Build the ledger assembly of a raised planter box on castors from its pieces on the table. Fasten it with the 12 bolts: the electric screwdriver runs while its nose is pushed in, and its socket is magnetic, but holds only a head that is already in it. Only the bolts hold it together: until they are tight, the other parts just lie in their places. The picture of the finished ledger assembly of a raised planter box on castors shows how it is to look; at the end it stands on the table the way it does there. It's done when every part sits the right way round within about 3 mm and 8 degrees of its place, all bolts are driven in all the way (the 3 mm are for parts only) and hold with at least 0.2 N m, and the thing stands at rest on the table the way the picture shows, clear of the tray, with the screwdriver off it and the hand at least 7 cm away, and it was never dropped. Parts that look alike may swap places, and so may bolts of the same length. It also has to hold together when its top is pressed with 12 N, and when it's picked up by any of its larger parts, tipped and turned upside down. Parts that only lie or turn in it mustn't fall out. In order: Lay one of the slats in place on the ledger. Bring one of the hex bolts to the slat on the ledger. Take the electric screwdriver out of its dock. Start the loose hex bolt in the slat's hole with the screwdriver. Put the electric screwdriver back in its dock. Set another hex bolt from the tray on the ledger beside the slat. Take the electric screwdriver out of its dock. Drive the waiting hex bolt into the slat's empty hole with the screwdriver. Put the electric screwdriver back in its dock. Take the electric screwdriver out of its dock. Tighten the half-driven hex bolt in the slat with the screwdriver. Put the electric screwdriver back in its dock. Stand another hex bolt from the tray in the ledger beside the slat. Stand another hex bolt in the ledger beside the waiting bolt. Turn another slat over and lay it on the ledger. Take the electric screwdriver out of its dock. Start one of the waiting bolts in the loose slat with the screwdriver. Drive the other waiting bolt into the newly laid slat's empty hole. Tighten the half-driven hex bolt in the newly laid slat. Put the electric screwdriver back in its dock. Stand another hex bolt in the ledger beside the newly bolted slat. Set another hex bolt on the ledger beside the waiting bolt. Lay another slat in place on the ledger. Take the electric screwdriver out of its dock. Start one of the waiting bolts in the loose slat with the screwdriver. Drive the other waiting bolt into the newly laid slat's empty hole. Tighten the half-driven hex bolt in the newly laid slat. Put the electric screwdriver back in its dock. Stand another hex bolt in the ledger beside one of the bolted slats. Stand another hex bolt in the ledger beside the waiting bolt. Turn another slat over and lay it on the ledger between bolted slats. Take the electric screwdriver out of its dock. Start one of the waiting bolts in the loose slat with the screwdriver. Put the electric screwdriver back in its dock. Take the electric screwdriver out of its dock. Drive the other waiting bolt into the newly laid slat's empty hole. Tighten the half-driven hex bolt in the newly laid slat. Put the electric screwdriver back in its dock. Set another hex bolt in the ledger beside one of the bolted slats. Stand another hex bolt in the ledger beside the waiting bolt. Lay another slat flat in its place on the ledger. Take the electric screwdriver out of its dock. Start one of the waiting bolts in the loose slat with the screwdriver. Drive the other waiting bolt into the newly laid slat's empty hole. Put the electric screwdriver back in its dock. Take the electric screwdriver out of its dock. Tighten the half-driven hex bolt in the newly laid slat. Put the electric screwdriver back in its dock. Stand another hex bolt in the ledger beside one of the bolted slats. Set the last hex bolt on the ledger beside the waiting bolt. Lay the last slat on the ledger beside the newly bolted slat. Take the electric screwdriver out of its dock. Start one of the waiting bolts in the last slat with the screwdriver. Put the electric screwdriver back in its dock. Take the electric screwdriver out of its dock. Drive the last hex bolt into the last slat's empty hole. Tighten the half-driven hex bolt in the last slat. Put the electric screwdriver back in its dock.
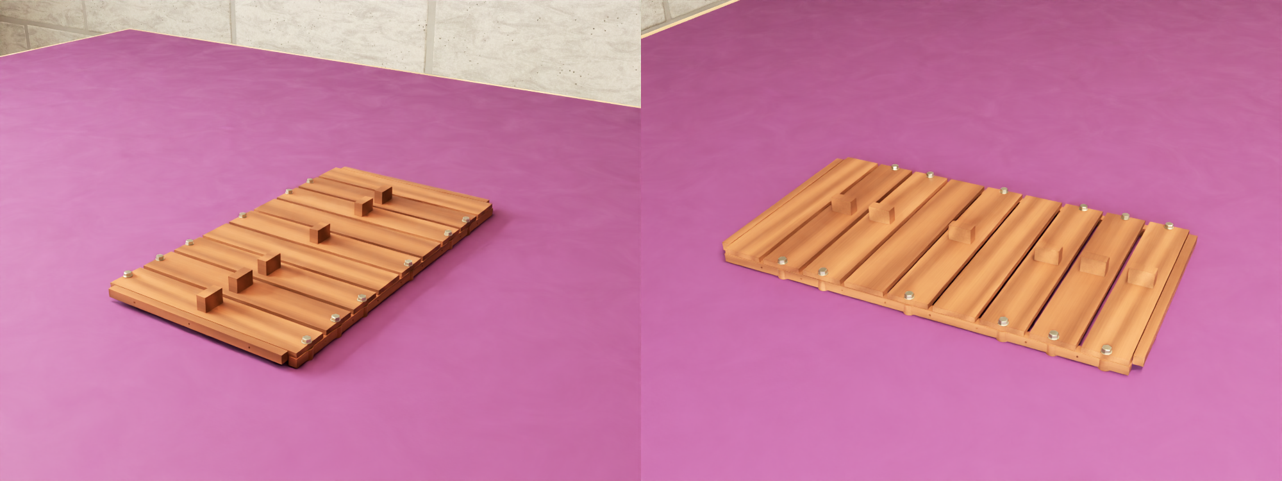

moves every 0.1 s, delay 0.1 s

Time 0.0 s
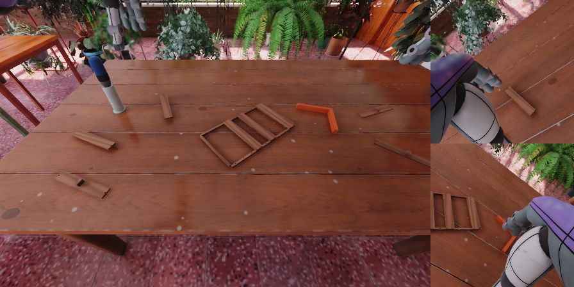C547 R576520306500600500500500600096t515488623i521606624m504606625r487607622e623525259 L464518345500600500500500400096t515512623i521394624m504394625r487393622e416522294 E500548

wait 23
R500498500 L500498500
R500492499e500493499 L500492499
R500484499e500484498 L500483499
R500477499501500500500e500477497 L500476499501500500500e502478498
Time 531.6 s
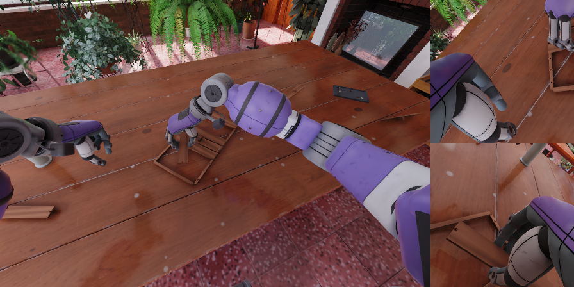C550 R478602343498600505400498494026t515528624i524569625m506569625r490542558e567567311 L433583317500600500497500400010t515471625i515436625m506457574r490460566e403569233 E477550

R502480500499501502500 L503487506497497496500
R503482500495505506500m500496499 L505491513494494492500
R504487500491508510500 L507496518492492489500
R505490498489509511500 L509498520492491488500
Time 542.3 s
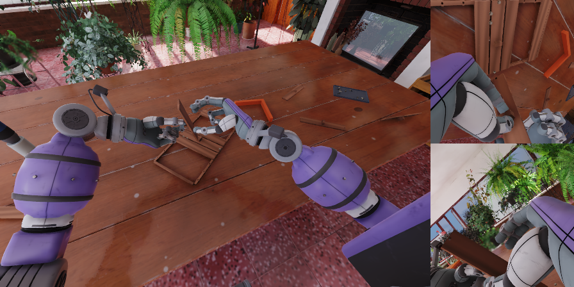C550 R493568336402516491486471595048t515515624i524578625m506578625r490540566e597583268 L482573335598485513490405471000t515462623i516443624m506455563r490457556e429582251 E477550

R511499501e510492497
R505499500
hold
R500500500
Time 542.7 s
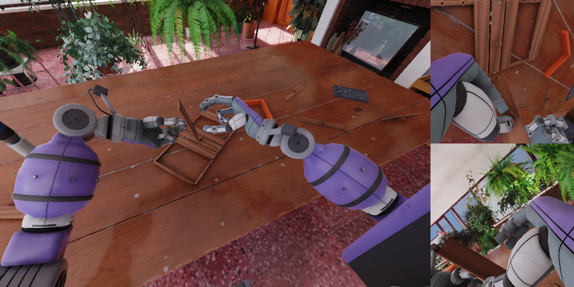C550 R497567336402516491486471595048t515515624i524578625m506578625r490540566e601579268 L482573336598485513490405471000t515462623i516443624m506455563r490457556e429582251 E477550

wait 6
Lt501494498
Lt501495499
R501493500 L500495501500500502500t501496499i501505498
R502484501500500499500 L500488503500501503500t501497500i501504499
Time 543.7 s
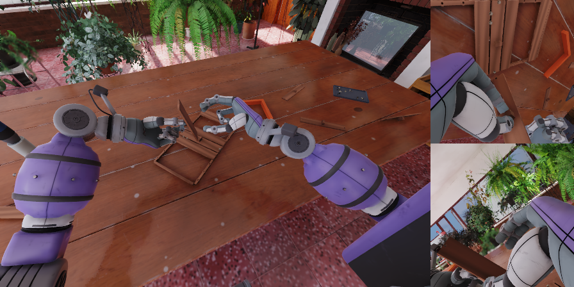C550 R498567336402516490486471595048t515515624i524578625m506578625r490540566e601579267 L482573336598485513490405471000t515462623i516443624m506455563r490457556e429582251 E477550

R507483503502499493500 L501490509501502508500
R511488505503498487500 L503497516501502514500i500503499m500500501e493479521
R514491507503498484500 L503501519501503517500r500500501e490473523
R515492507503498483500 L501502519501503518500
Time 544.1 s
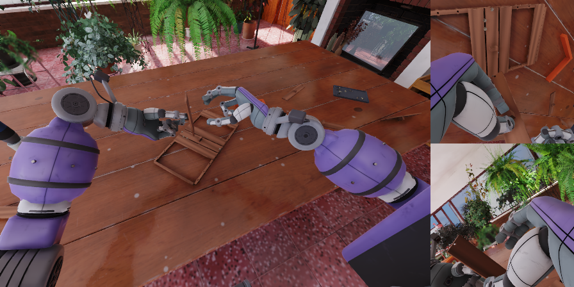C550 R500562337404526490482470594048t515515624i524578625m506578625r490540566e607571273 L482570339599497510500404471000t516463624i516443624m506455563r490457556e428576257 E477550

R515493507504497482500 L501502518501503519500m500500501
R516493507504497482500 L502502518502503519500t500497499m500500502r500501501
R516493507504498482500 L502500517502502518500
R515493507504498482500 L503498514501502519500
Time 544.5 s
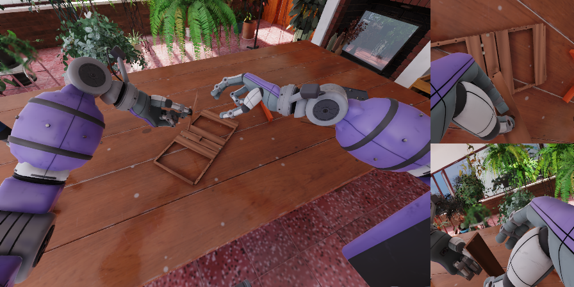C550 R507559340414550488471472591048t515515624i524578625m506578625r490540566e614557279 L483572347597524506524408468000t516463624i516443624m506455564r490457557e427564267 E477550

R515493507504497482500 L503497512501503519500r500500501
R516493507504497482500 L503497512501503519500
R516494507504498482500 L503497512501503518500
R515495506504498482500e502469508 L502498510502503518500i500503500
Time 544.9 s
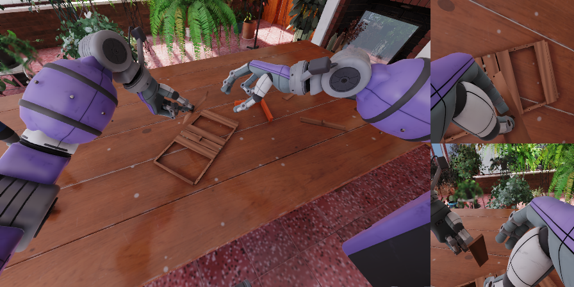C550 R514557343429569489462475589048t515515624i524578625m506578625r490540566e618542283 L483572352589546503544417466000t516463624i516443624m506455565r490458558e431554275 E477550

R514494506504497482500 L501498505502503519500
R514494506503497482500 L501497500501502519500
R514494507503498482500 L501498496501502518500i501504499e503482507
R514495507504498482500 L501498494501503518500t501496499e499480506
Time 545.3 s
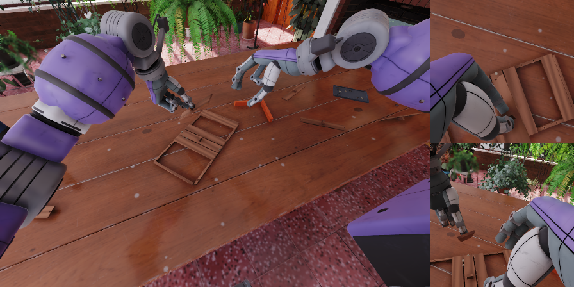C550 R522556346453588492452482586048t515515624i524578625m506578625r490540566e617533287 L483572355570571500566435462000t516463624i516443625m506455565r490458558e436546280 E477550

R514495507504498482500 L499499493501503518500
R513495506504497482500 L500500493501503518500t500496499e504483505
R513495506504497483500 L501510491501503518500i500504498e503485503
R512496505503498484500 L500523489501503518500
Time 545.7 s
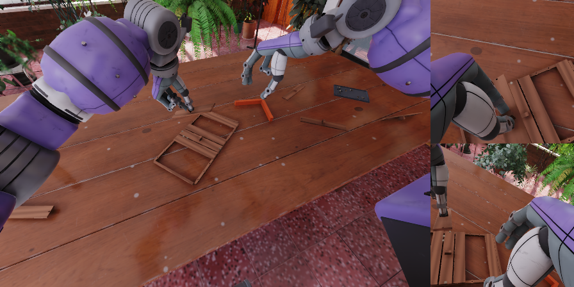C550 R529553349478598496445491583048t515515624i524578625m506578625r490540566e612537294 L483572352549587499579456458000t516463624i516443625m506455565r490458558e436537282 E477550

R510497504503499486500 L499535487501503518500
R507497504502499489500 L499542486501504519500
R503498502501499494500 L500542487501503518500e509514500
R501500501 L501542487501503517500m500501501
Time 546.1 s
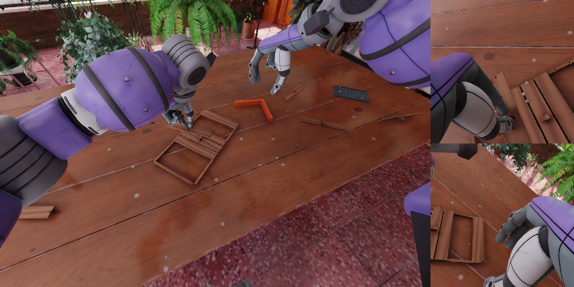C550 R534553351497600500443498582048t515515624i524578625m506578625r490540566e608538299 L482584348527596499585476454000t515463624i516443624m506455566r490458558e438540282 E477550

L500534489501502514500
L501524492500502510500
L500514495500501506500
Lt501496499
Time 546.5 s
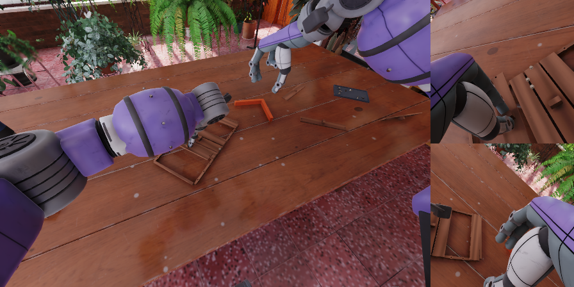C550 R535552352500600500442500582048t515515624i524578625m506578625r490540566e607538300 L481601342502600499586498450000t515463624i516443624m506456566r490458558e443545282 E477550

hold
hold
hold
hold
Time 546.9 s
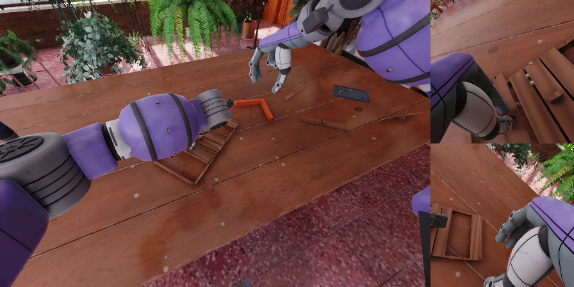C550 R534552352500600500442500582048t515515624i524578625m506578625r490540566e607538300 L481602342500600500586500450000t516463624i516443624m506456566r490458558e444546282 E477550

L500501500
L500504499501499500500
L499507498502499500500
L499508499
L500507500
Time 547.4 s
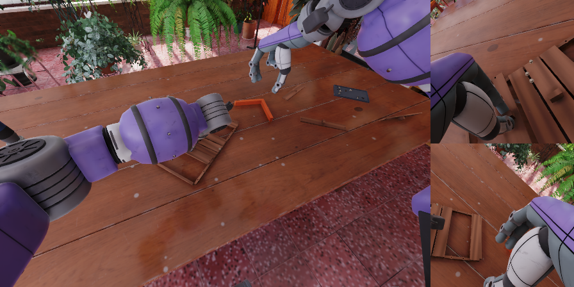C550 R534552352500600500442500582048t515515624i524578625m506578625r490540566e607538300 L480604341500600501587500450000t516463624i516443624m506456566r490458558e443547282 E477550

L500508500
L500507500t500496499e501500500
hold
L500500500
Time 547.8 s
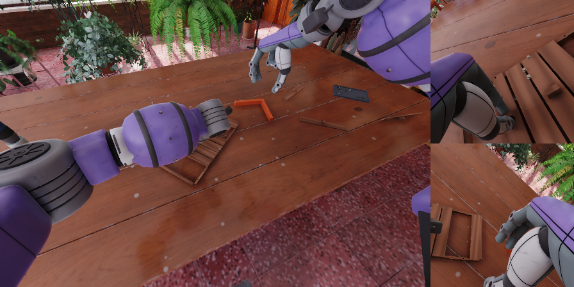C550 R534552352500600500442500582048t515515624i524578625m506578625r490540566e607538300 L480607341500600501587500450000t516463624i516443624m506456566r490458558e444548281 E477550

hold
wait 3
L499500499501500500500
L499501499
hold
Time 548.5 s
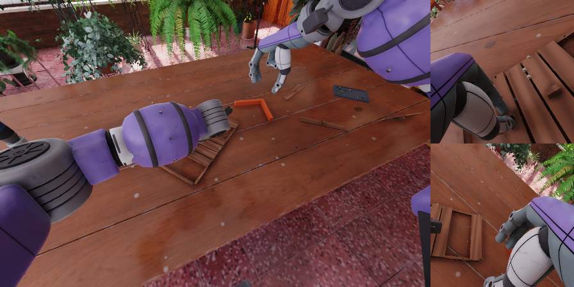C550 R534552352500600500442500582048t515515624i524578625m506578625r490540566e607538300 L480607341500600502587501450000t515463624i516443624m506456566r490458558e443548281 E477550

hold
L500501500
L500502500
L500503500
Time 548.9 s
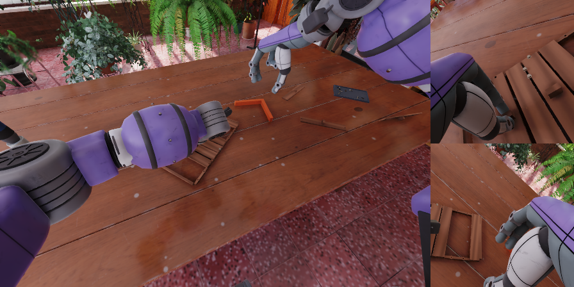C550 R534552352500600500442500582048t515515624i524578625m506578625r490540566e607538300 L480608341500600502587501450000t515463624i516443624m506456566r490458558e443548281 E477550

L500503500t500497499i500503499
Lt500499500i500501500
Lt500504500i500497500m500500501r500500501
Li499496501
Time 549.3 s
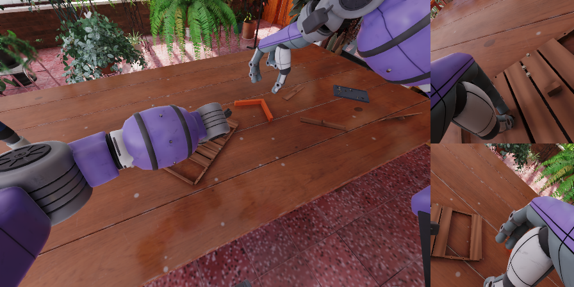C550 R534552352500600500442500582048t515515624i524578625m506578625r490540566e607538300 L480609341500600502587501450000t515461624i516445624m506456567r490458558e443549281 E477550

L500499500
Li500500501
Lt500504500i500498500m500500502r500501502
L500499500i500497500m500500504r500501504
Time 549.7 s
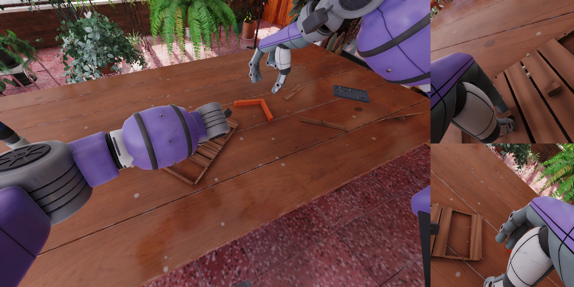C550 R534552352500600500442500582048t515515624i524578625m506578625r490540566e607538300 L480608341500600502587501450002t515466624i516442625m506456567r490458559e443549281 E477550

L500496500t500504500i499495500m500500505r500501505
L500488500t500502501m500500504r500501504
L500482500t500502501m500500503
L500481500500499501500i500499500
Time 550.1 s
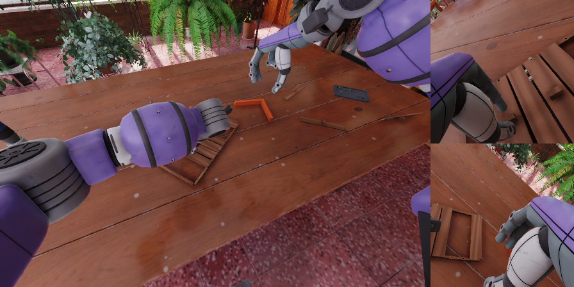C550 R534552352500600500442500582048t515515624i524578625m506578625r490540566e607538300 L480605341500600502587501450008t515470624i515437625m506456573r490460565e443548281 E477550

L500484501r500500501
L500490500500500500500
hold
L500500500
